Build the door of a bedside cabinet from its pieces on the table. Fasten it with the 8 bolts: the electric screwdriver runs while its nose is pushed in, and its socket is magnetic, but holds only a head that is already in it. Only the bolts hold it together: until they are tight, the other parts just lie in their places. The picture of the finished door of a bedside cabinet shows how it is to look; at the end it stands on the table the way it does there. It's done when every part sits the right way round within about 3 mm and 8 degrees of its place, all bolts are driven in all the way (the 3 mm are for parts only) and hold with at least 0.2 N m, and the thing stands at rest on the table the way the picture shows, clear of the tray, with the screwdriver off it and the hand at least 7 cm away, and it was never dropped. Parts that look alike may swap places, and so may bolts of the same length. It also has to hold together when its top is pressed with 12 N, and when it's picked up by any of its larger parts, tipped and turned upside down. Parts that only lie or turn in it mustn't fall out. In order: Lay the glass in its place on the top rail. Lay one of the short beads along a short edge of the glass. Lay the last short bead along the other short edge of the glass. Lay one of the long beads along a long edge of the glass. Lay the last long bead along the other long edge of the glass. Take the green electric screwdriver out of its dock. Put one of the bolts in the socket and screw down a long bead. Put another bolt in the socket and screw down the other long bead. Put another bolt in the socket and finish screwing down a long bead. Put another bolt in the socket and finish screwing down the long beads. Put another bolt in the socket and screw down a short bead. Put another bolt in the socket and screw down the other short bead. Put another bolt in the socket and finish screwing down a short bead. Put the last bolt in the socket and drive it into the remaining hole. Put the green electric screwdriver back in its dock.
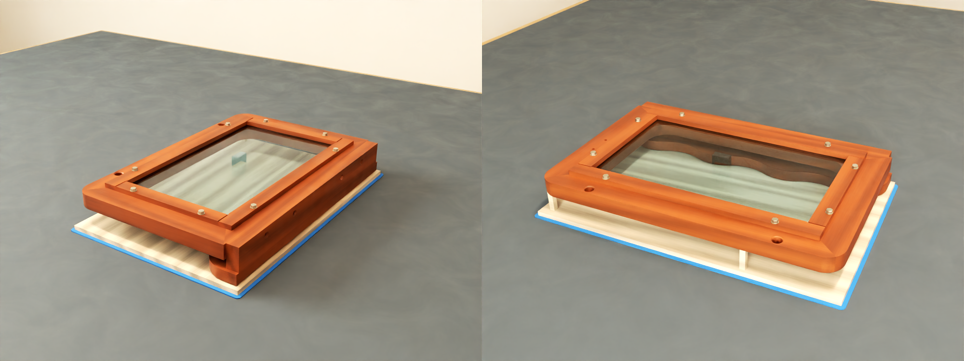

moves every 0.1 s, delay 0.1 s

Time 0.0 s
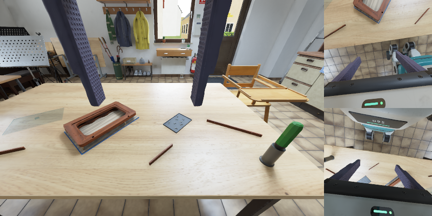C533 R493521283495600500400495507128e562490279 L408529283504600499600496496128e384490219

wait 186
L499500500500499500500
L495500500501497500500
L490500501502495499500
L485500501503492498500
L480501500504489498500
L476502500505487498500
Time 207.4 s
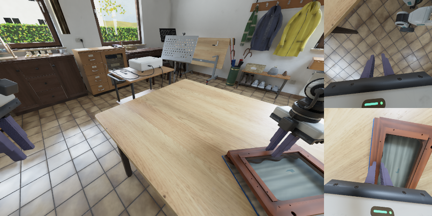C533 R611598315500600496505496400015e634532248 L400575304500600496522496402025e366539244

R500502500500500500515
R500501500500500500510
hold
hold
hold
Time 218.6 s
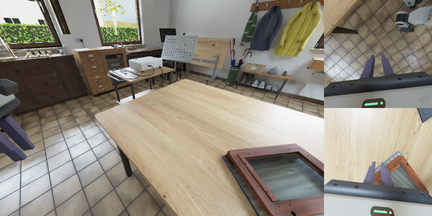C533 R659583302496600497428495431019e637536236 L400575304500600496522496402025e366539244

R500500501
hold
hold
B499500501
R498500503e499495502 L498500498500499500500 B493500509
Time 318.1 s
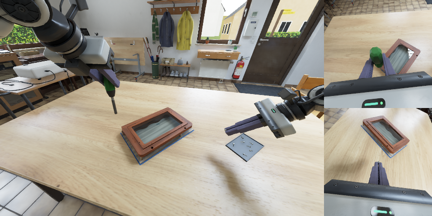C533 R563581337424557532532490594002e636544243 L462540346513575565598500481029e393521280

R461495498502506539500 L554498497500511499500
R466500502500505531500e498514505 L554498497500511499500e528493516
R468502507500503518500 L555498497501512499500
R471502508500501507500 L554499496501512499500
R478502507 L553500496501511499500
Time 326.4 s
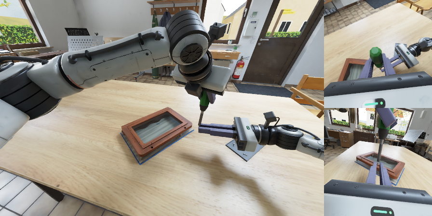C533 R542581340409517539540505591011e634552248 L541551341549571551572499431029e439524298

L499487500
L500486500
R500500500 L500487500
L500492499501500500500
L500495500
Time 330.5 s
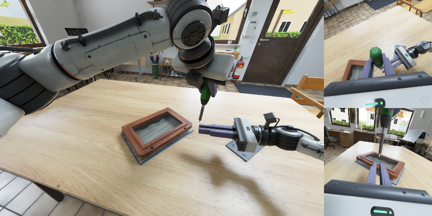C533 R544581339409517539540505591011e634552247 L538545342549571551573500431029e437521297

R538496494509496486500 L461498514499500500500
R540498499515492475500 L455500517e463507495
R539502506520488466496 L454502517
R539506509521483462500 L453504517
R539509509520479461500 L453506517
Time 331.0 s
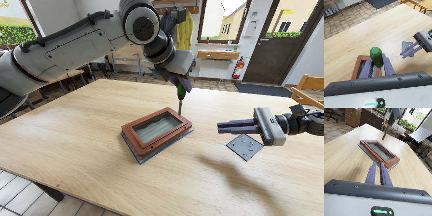C533 R563578338417545534520467592014e636545244 L516545350549571551572499431029e417526295

R541512508518476462506e492487523 L453509517
R542515508515473463500 L453510516
R542516508512470464500 L454511516500500501500
R542518507509467465500 L455513517
R543520507505465467500 L456515517
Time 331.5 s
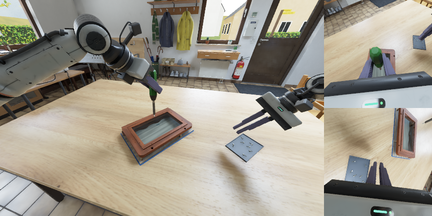C533 R583587341451585518445453569010e630541258 L490552360549571550572500431029e400535288

R542521507502464469500e482490528 L457517516
R537520507499467473500 L463518514500499500500e482510487
R531518506497473478505 L471519510
R519518503498483486500 L484516506
R508518501499492493500 L495516501
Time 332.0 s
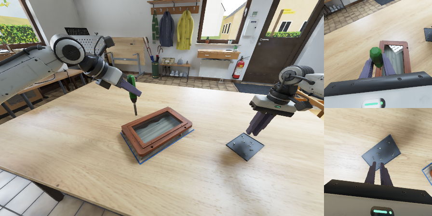C533 R602598342491600501403491522015e622537269 L470560368548571551573500431029e391540282

R502512500 L500509499
hold
L500499500
R500499500500500500503
hold
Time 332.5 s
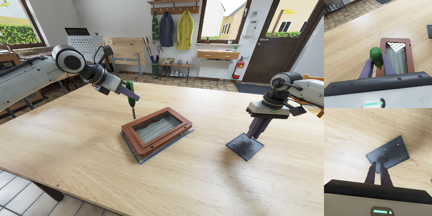C533 R603602342495600500402495518015e622538270 L469564368548572551573500431029e390541281

hold
R500500500500500500495
hold
hold
hold
hold
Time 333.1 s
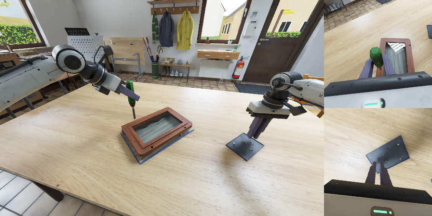C533 R603602342495600500402495518014e622538270 L469564368548572551573500431029e390541281

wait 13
L500500499
L499502498
L498504497
L499504497
L500504498
L500504499
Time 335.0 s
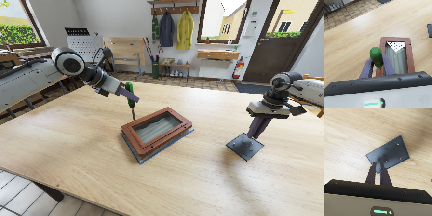C533 R603602342495600500402495518014e622538270 L469566367548571551573500431029e389542281

L500503500
L500502500
hold
hold
hold
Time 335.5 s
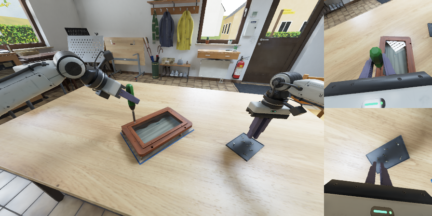C533 R603602342495600500402495518014e622538270 L469568367548572551573500431029e389543280

L500500500
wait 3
L499499500
hold
L500499499
hold
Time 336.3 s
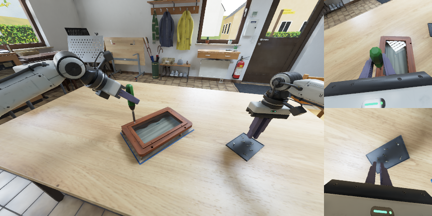C533 R603602342495600500402495518014e622538270 L469568367548572551573500431029e389543280

hold
hold
L500500500
L500500501
hold
hold
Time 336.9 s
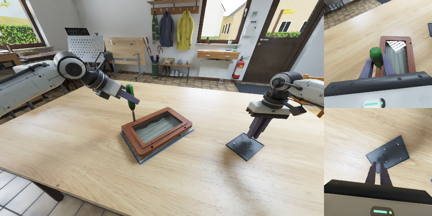C533 R603602342495600500402495518014e622538270 L469568367548572551573500431029e389543280

L500499499
hold
L500500500
L500501500
hold
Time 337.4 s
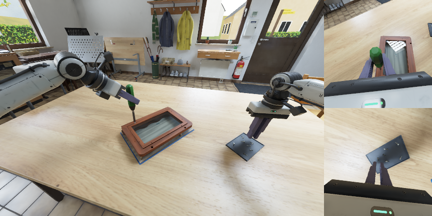C533 R603602342495600500402495518014e622538270 L469569367548572551573500431029e389543280

L500501499
L500501500
L500501500
L500501500
L500502499
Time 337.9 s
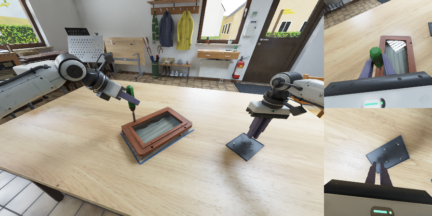C533 R603602342495600500402495518014e622538270 L469569367548572551573500431029e389544280

L500502499
L500503500
L500504500
L500505500
L500500500
hold
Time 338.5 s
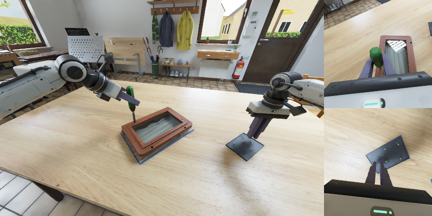C533 R603602342495600500402495518014e622538270 L469570367548571551573500431029e389544280

hold
L500500500
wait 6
L500501500
L500502500
L500503500
L500505500
hold
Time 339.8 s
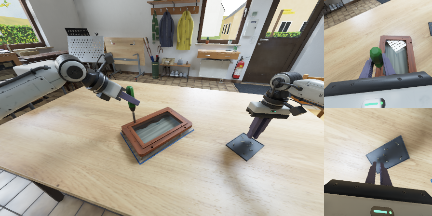C533 R603602342495600500402495518014e622538270 L469570367548571551573500431029e389544280

L500506500
hold
L500506500
hold
hold
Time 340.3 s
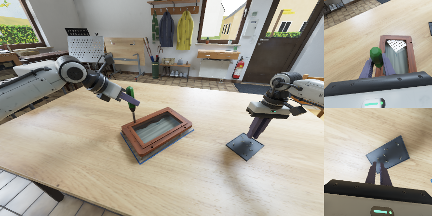C533 R603602342495600500402495518014e622538270 L469570367548571551573500431029e389544280

L500506501
hold
L500506500
hold
hold
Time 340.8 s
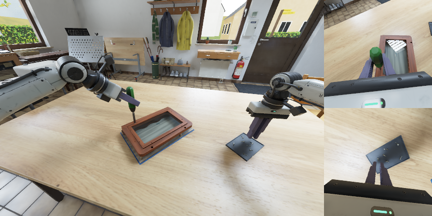C533 R603602342495600500402495518014e622538270 L469571367548571551573500431029e389545280

hold
L500506500
hold
hold
L500506501
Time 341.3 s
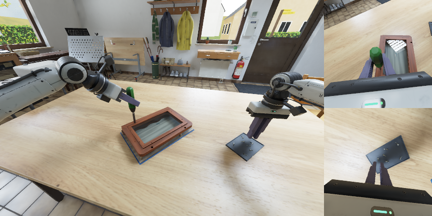C533 R603602342495600500402495518014e622538270 L469571367548571551573500431029e388545280

hold
L501506500
hold
hold
L500506500
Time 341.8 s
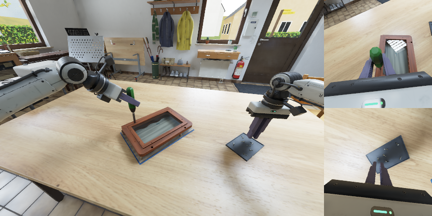C533 R603602342495600500402495518014e622538270 L469571367548571551573500432029e389545280

hold
hold
hold
L500506501
hold
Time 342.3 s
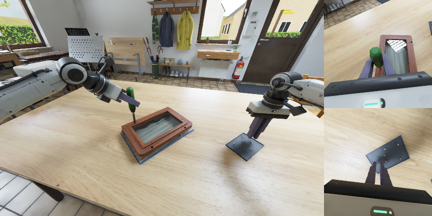C533 R603602342495600500402495518014e622538270 L469571367548571551573500431029e389545280

L501506500
hold
L500506500
hold
L500506500
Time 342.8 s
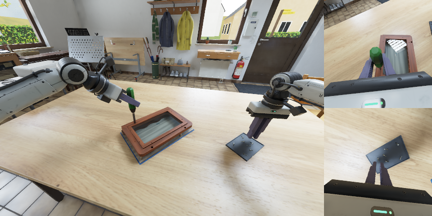C533 R603602342495600500402495518014e622538270 L469571367548571551573500431029e388545280

hold
hold
L500506500
hold
hold
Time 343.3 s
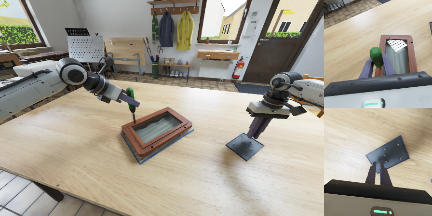C533 R603602342495600500402495518014e622538270 L469572367548571552573500432029e388545280

hold
hold
L500504500
L500502500
L500500500
L500500500
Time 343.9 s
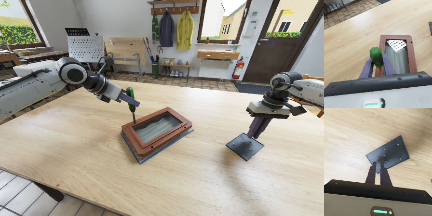C533 R603602342495600500402495518014e622538270 L469571367548571551573500431029e388545280

L501501500
L500501500
hold
L500501500
hold
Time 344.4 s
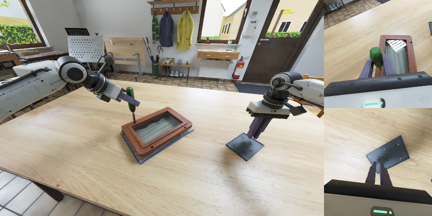C533 R603602342495600500402495518014e622538270 L469571367548571551573500431029e389545280

hold
hold
hold
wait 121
R500500500500500500503
R499501499500497500500
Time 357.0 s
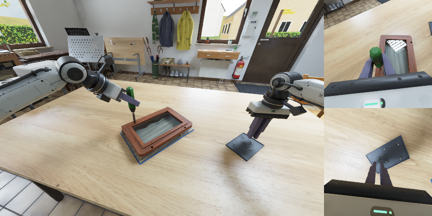C533 R603602342495600500402495518014e622538270 L469571367548571551573500431029e389545280

R499503498500492500500
R499505498500489500500
R498505498500488500495
R498505498500489500500
R499505499500494500500
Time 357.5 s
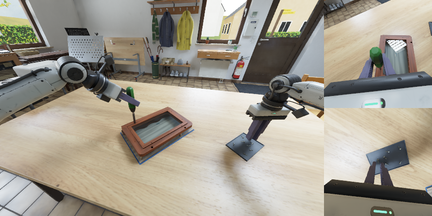C533 R602604340495600499400495499017e623539269 L469571367548571551573500431029e389545280

R500506500500498500505
R500506500
R500505500
R500504500
R500504500
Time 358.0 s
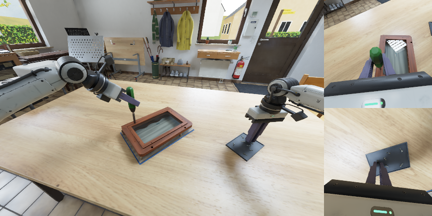C533 R602607340495600499400495497012e623540269 L469571367548571551573500431029e389545280

R500503500
R500503500
R500503500
R500503500
R500504500
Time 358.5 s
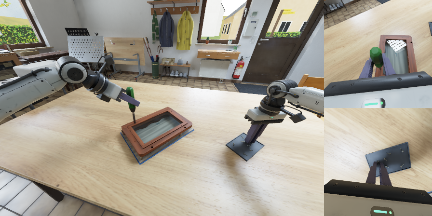C533 R602608340495600500400495497012e623540269 L469571367548571551573500431029e389545280

R500505500
R500500500 L500500500500500500500
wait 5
R500500500500500500497
hold
hold
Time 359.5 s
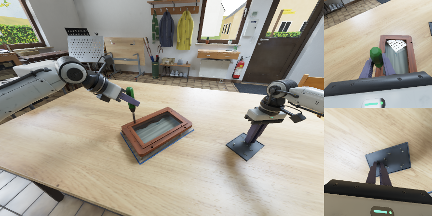C533 R602608340495600499400495497011e623540269 L469571367548571551573500431029e388545280

R500500500500500500497
hold
hold
hold
hold
hold
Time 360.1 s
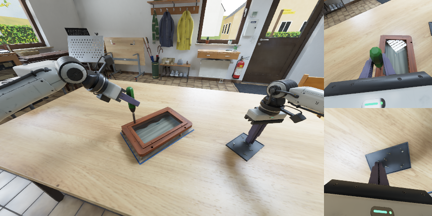C533 R602608340495600499400495497002e623540269 L469571367548571551573500431029e388545280

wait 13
R500495500 L500497500
R500488500 L500494500
R498481500500502501500 L500489500
R496476499500504503500 L500483500
R489476498501511508500 L502479499
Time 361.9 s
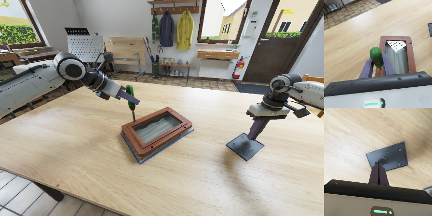C533 R601601340493600500400493500002e623538269 L469567367548571551573500431029e389543281

R480479497502519513500 L505471498
R472481495502527519500 L515469495
R466481495501532524500 L527474491
R463482495497534528500 L537479488
R462483494494535530500 L541480486e522483513
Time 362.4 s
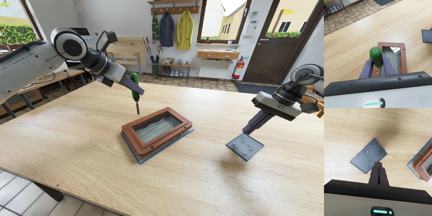C533 R586588339459590513423458548002e629539259 L480553363548571551573500432029e396536286

R462485494491534531500e513507473 L543483484
R463486494488531533500 L545485483
R463488494486528534500 L546486484
R463491494483526535500 L546487485
R464492493480523535500 L546488484
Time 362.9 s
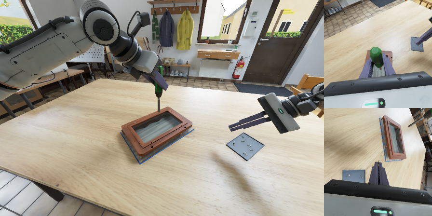C533 R567580338425559530496450587002e635544246 L505544354548571551573500432029e412527293

R465493493478520536500 L547490483
R465497494478516535500 L547492484e536485507
R466501495478512534500 L547494484
R467503499483508526500 L545496484
R468502505491505514500 L543501484
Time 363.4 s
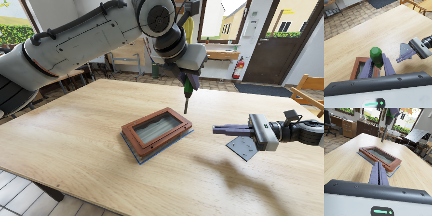C533 R551581337410520538538500592002e635550243 L531542345548572551573500432029e434520297

R472499507496502506500 L531504488
R479499506 L516508494
R488500504 L506507498
R496500502
hold
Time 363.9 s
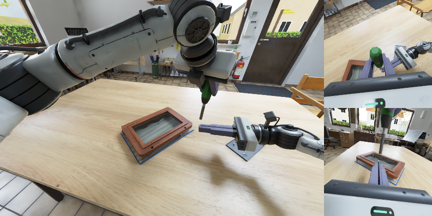C533 R542581340409516539540505592002e633553249 L541545342548571551573500431029e441521297

hold
hold
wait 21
L500503500
L500508499
L500511499e497503500
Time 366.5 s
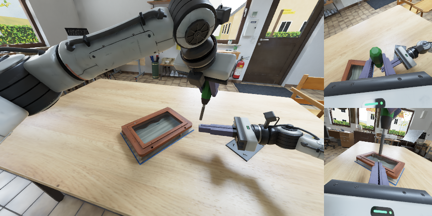C533 R542581340409516539540505592002e633553249 L541546341548571551573500431029e441522297

Re500497501 L500510499
L499507499
R500498500 L499505500
L500505500
L500503500
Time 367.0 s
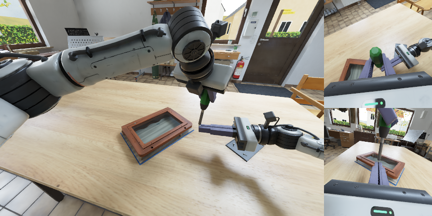C533 R542581340409517539540505592002e634552249 L541551341548571551573500431029e440523298

L500504499
R499499500500500501500 L500506500
L500508500
L499509500
L499509500
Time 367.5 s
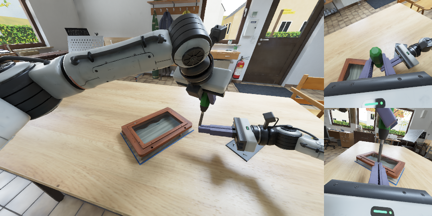C533 R542582340409517539540506591002e633553249 L541553341548571551573500431029e440524298

hold
L500503500
L500498500
R500497500501500501505 L501498499
L501500499
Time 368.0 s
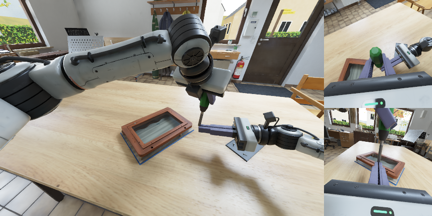C533 R542581340409516539540505591002e634552249 L541552341548571551573500432029e440524298

R500499500500500500505
hold
hold
hold
hold
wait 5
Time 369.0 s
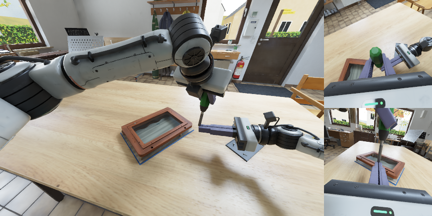C533 R542581340409517539540505591002e634552249 L541553341548571552573501431029e440524298

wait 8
R500499500500500501514
R500499500500500501509
L500500500
L500499500
hold
L500498500
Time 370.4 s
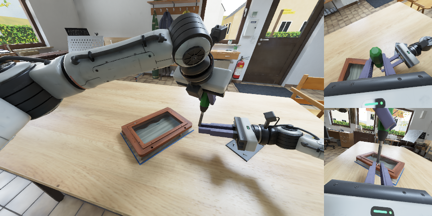C533 R542581340409516539540505592011e634552249 L541553341548571551573500431029e440524298

hold
hold
R500501500
L499496500
L499494499
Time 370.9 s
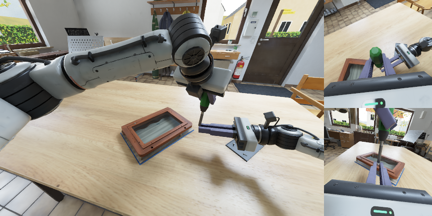C533 R542581340409516539540506591011e634553249 L541552341548571551573500431029e440524298

L500491499
L500487500
L500486500
L500487499
L500491499
